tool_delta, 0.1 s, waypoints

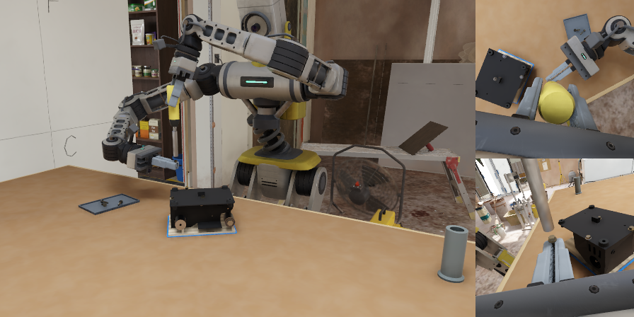R -185 292 1143, 93 16 -34, -35 0 -94, 4. L -184 109 1138, -33 94 -12, -34 0 94, 34. Base. Camera 418, 0 23 97, 100 0 0

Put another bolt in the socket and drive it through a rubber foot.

R500500500499500500497 L497500508499501500490 B500500500
